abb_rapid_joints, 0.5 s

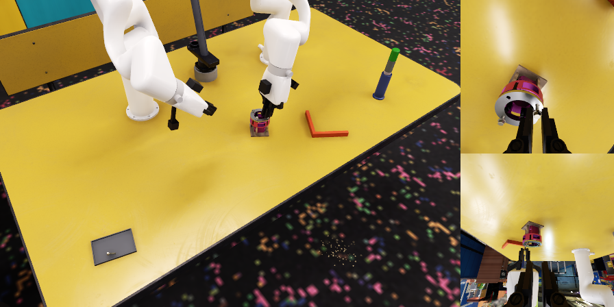R joints 23 -21 -30 150 41 60 60, 387 -230 949, 0 71 -71, -100 0 0, 11. L joints 39 12 1 125 14 37 120, 432 -15 872, -1 -19 -98, 100 0 -1, 11. Camera 1148 -682 1674, -56 40 -73, 57 82 1
T_ROB_R: MoveAbsJ [23.0,-21.2,-30.3,150.2,40.5,60.1,60.4], vmax, fine, tool0;
T_ROB_R: g_MoveTo 11.0;
T_ROB_L: MoveAbsJ [39.0,11.9,1.4,124.8,13.7,37.0,119.9], vmax, fine, tool0;
T_ROB_L: g_MoveTo 10.7;

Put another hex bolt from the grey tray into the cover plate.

T_ROB_L: MoveAbsJ [39.0,12.8,1.5,125.2,14.0,35.7,119.6], vmax, fine, tool0;
T_ROB_L: g_MoveTo 0.0;
